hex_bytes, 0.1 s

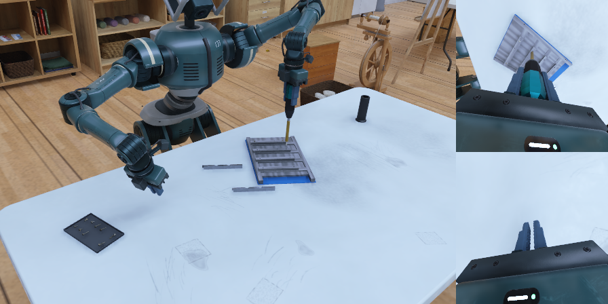R -190 726 1015, 20 89 41, 88 3 -47, 9. L 236 591 1390, 1 100 0, 48 -1 -88, 34. Base. Camera 1575, 1 50 86, 100 -3 0

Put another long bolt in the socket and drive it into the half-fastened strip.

6E87B77C07A872983CEA48027FF827800800800FF3800800800
